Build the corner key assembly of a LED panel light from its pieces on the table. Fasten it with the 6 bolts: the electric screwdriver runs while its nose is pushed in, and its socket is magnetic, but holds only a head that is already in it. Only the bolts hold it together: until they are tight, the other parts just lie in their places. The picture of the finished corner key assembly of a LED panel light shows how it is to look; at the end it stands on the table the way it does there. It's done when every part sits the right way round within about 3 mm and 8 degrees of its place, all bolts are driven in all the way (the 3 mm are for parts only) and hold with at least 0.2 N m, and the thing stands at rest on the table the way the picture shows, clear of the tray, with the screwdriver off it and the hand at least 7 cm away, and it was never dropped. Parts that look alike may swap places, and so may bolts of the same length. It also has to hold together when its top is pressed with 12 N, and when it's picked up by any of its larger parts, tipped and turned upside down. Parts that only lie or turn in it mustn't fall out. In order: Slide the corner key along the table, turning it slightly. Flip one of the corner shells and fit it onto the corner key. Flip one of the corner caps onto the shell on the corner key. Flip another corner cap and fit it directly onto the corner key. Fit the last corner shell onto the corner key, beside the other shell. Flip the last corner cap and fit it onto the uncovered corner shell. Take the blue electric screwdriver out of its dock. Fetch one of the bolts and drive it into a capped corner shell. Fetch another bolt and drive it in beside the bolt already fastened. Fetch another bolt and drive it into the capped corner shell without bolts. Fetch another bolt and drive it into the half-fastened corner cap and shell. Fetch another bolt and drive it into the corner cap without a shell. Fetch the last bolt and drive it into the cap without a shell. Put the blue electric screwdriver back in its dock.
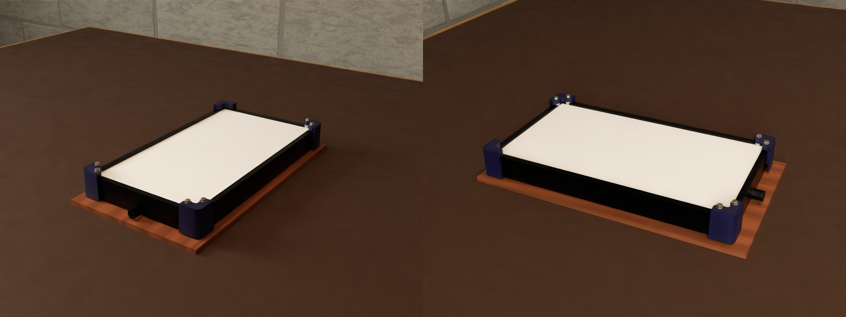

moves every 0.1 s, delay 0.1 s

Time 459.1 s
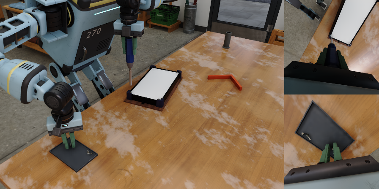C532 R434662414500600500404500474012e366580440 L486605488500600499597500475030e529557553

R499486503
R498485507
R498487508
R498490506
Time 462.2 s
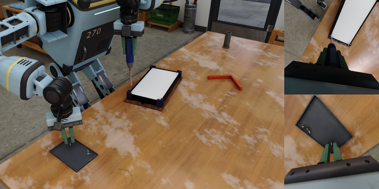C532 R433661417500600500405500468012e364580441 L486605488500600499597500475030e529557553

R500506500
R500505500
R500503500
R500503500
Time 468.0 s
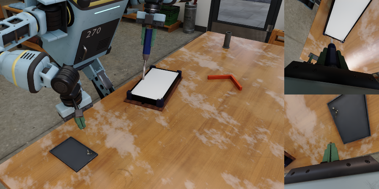C532 R444651429508599515425516436002e367579440 L505600498487595473596506474030e550562577

R516500518506483493500 L504499503498500501500
R517498518505483492500 L503497502
R516498518505484492500 L502498501499500501500
R517498518505484492500 L501499501
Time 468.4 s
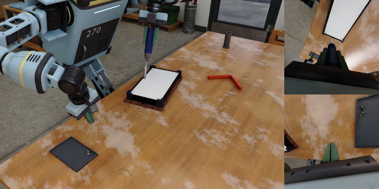C532 R451651436513596526446529421002e370580438 L507600499485595471596507474030e552563580

R517498518505484491500
R517498518505484491500
R517498518504485490500e510501496
R518498518504485490500 Le500498500
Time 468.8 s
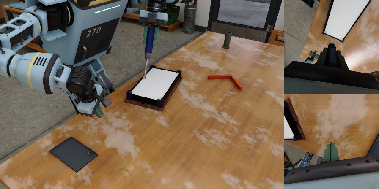C532 R459650444518591536471540413002e374581437 L507600499485594470596507474030e552563581

R517497518504485489500
R517497518503485489500
R517499519503486489500 L500500500
R517498518503486488500
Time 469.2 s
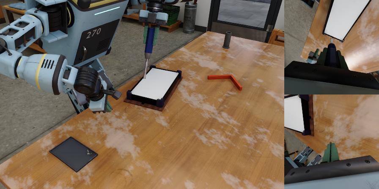C532 R467649452523586545499547412002e379582435 L507600499485594470596507474030e552563581

R517498518503486488500
R517497517503487488500
R517498518503487487500
R517498517502487486500
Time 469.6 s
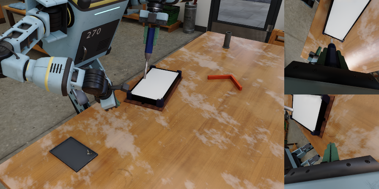C532 R475648461529578556530548417002e385586434 L507600499485594471596507474030e552563581

R517498518502487486500
R516498518502487486500
R515498518502488486500
R516497517502489486500
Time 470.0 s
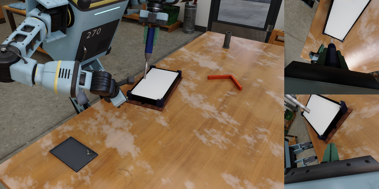C532 R482648468532571563552542426002e389589434 L507600499485594471596507474030e552563581

R517497517501489485500e513507500
R516498517501489485500
R517497517501489485500
R517497517501490484500
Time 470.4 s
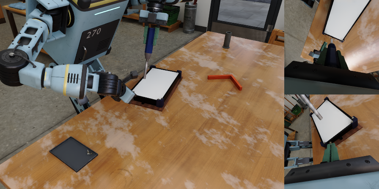C532 R489646476536562570572529437002e394593434 L507600499485594471596507474030e552563581

R517497517501491484500
R515497517501492485500
R514497515501492487500
R511497512501494490500
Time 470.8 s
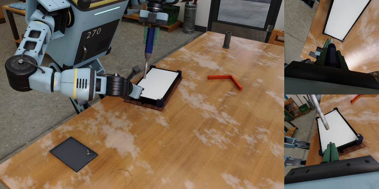C532 R496645483539552576585511449002e399599435 L507600499485594471596507474030e552563581

R508498509500496492500
R506498507500498494500
R504498506500499496500
R503498505500499497500
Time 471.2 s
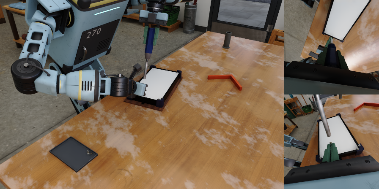C532 R500644487540547578589501454002e403603437 L507600499485594470596507474030e552563581

R502498504
R502498503
R501497502
hold
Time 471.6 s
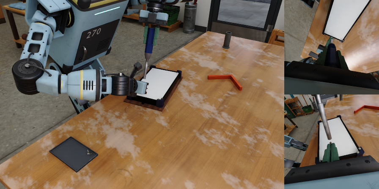C532 R501643488540547579589500454002e403603437 L507600499485594471596507474030e552563581

R500500500
hold
R500500500500499500500
hold
hold
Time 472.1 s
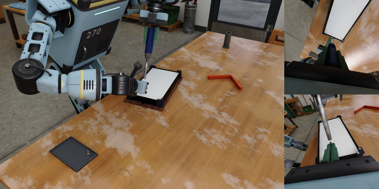C532 R501643488540547579589500455002e404603437 L507600499485594471596507474030e552563581

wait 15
R500498499
R500494497
R500491497
R500492498
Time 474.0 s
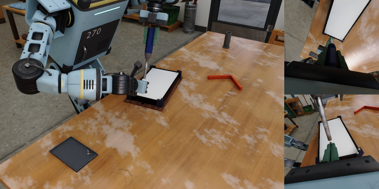C532 R501642488540547579589500455002e404602437 L507600499485594471596507474030e552563581

R500494499
R500495500
R500496501
hold
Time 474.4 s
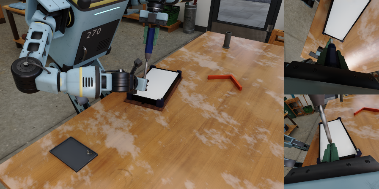C532 R501639487540547579589500455002e403601436 L507600499485594470596507474030e552563581

R500499500 L500499500498508497500
R500499499 L500499500496521493500
L500499500495529491500
R501500500 L500499500495532490500
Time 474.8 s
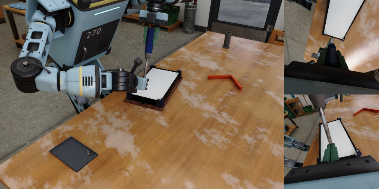C532 R501638487540547579589500455001e403601436 L507600499485594470591502460030e552564581

L500499500495532490500e500500499
R501500501e501497499 L499499500495532490500
R499499502 L499499500495532491500
R500497500 L500497500495532490500
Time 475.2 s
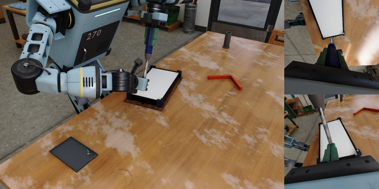C532 R501639487539547579589500455001e404601436 L507600499485594471561485422030e552564581

L500503500497517496500
L500499500501489504500
L499499500505469510500
R501499500 L499499500506461512500
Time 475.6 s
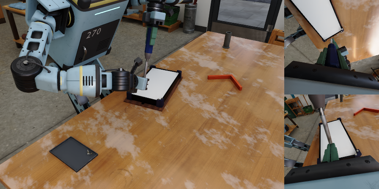C532 R501638487540547579589500455001e404600436 L507600499485594470544480413030e552565581

L500500500506459513500
L500500500506459513500
L500500500505470510500
R500499501
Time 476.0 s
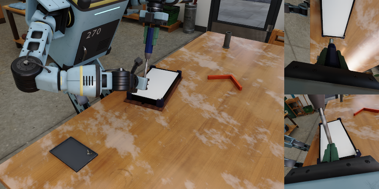C532 R501638487539547579589500455002e404600436 L507600499485594470591501459030e552564581

L499500500500500501500
R500498500
hold
L500500500
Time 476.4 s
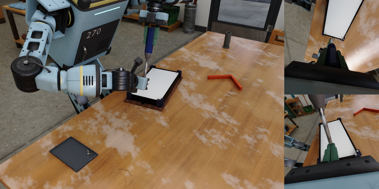C532 R501638487539547579589500455001e404600436 L507600499485594471593503463030e552564581

L500500500500500500500
hold
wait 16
R500500500500500500514
hold
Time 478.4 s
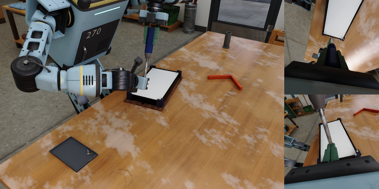C532 R501638487540547579589500455001e404600436 L507600499485594470593503463030e552564581

hold
hold
R499501500
R498505498
R497510495
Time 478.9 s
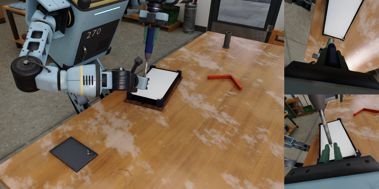C532 R501638487540547579589500455015e404600436 L507600499485594471593503463030e552564581

R498514495498500501500 L497497500501500500500
R499518500494500503500 L492494499503499499500e494489492
R500519504491500504500e507496499 L486493496506498498500
R501518505491501504500 L480495493508497497500e483485475
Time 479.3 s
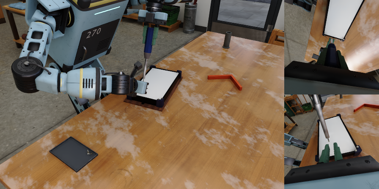C532 R500644486538551577589500455015e404600436 L505599499486595473593503463030e551562579

R500517505493500505500e508500499 L474503492510496496500
R503509502494500502500 L470503489511495495500e471485464
R499514504496500503500 L471516491513495496500
R501505501496500501500 L475512491509496496500
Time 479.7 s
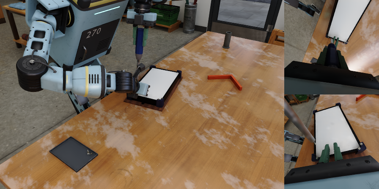C532 R501652488535562570589500455015e408601436 L493601495494599490595503470030e538557562

R500506502 L482515495506497497500
R500505501 L489513497504498498500
R500504500 L493510498503499499500
R500503500 L496508499
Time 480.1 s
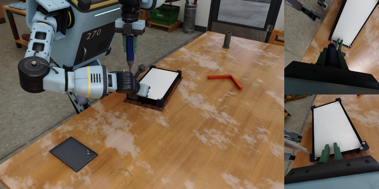C532 R501653489535564568589500455015e409601436 L486606492498600498597502474030e532557556

L498506499501500500500
L500504499
L500503500
L500502500
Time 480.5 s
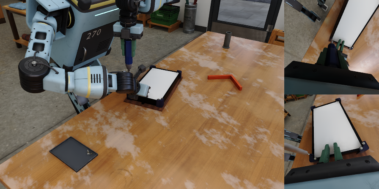C532 R501653489535564569589500455015e409601436 L485609492498600500597502474030e531559554

L501501500
hold
hold
hold
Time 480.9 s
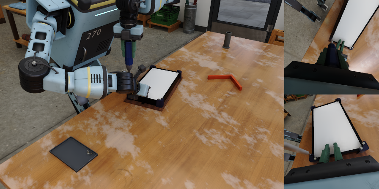C532 R501653489535564569589500455015e409601436 L485610492498600500597502474030e531560554

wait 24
L500501498
L500502498
L500502499
L500501500
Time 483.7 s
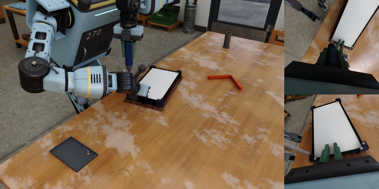C532 R501653489535564569589500455015e409601436 L485611492498600500597502474030e531560554

L500501500
L500501500
L500501500
L500501500
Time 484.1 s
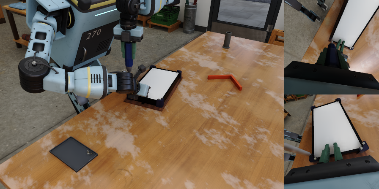C532 R501653489535564569589500455015e409601436 L485612492498600500597502474030e531561554

hold
hold
hold
L499500500
L500500499
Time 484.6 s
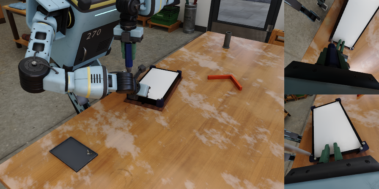C532 R501653489535564569589500455015e409601436 L485612492498600500597502474030e531561554

hold
L500500499
L500501500
L500502500
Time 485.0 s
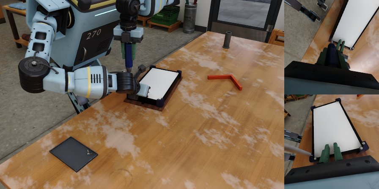C532 R501653489535564569589500455015e409601436 L485612491498600500597502474030e531561554

L500502500
L500502500
L500502500
L500501500
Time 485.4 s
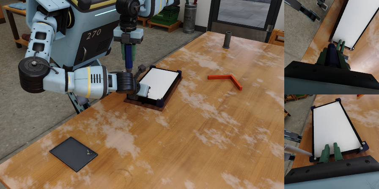C532 R501653489535564569589500455015e409601436 L485614492498600500597502474030e531562554

L500500500
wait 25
L500502500
L500503500
L500504500
L500505500
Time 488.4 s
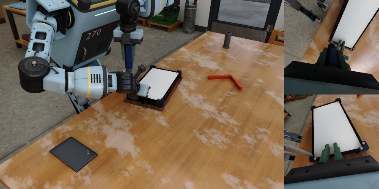C532 R501653489535564569589500455015e409601436 L485614492499600500597501474030e531562554

hold
hold
hold
L500504499
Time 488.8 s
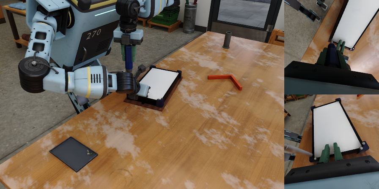C532 R501653489535564569589500455015e409601436 L485615492499600500597501474030e531562554

hold
hold
hold
hold
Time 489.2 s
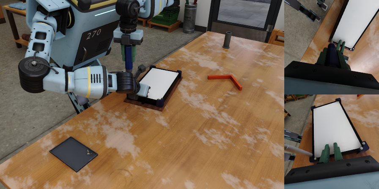C532 R501653489535564569589500455015e409601436 L485615492499600500597502475030e531562553

L500504500
hold
hold
hold
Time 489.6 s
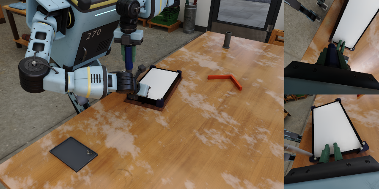C532 R501653489535564569589500455015e409601436 L485615492498600500597502475030e532563554

hold
hold
hold
hold
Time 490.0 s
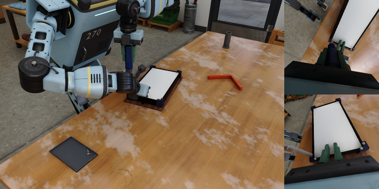C532 R501653489535564569589500455015e409601436 L485615492498600500597502475030e532563554

L500504500
hold
hold
L500504499
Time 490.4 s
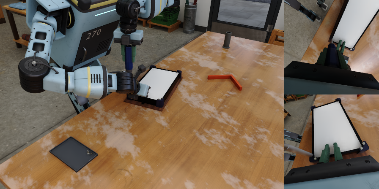C532 R501653489535564569589500455015e409601436 L485615492498600500597502475030e532563554

hold
hold
hold
hold
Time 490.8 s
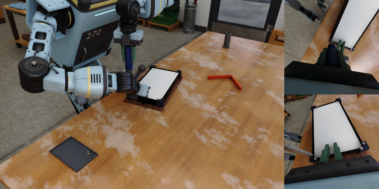C532 R501653489535564569589500455015e409601436 L485615492498600500597502475030e531563553

hold
hold
L500504500
hold
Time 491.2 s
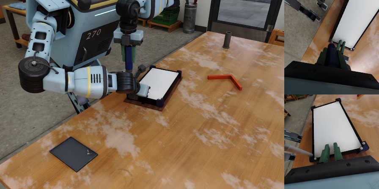C532 R501653489535564569589500455015e409601436 L485615492498600500597502475030e531563554

hold
hold
hold
hold
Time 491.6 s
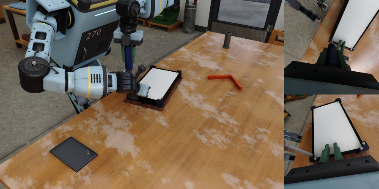C532 R501653489535564569589500455015e409601436 L485615492498600500597502475030e532563554

L500504500
hold
hold
hold
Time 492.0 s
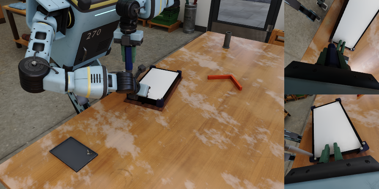C532 R501653489535564569589500455015e409601436 L485616492498600500597501475030e532563554

hold
hold
hold
L500504499
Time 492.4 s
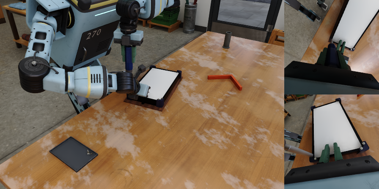C532 R501653489535564569589500455015e409601436 L485616492498600500597502475030e532563554

hold
hold
L500504500
hold
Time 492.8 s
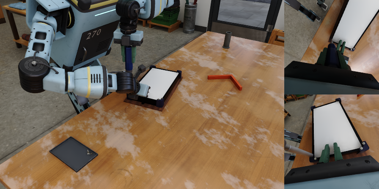C532 R501653489535564569589500455015e409601436 L485616492498600500597501475030e532563554

hold
L500504499
hold
hold
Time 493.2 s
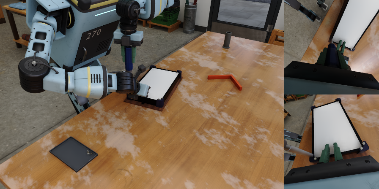C532 R501653489535564569589500455015e409601436 L485616492498600500597502475030e532563554

hold
hold
hold
hold
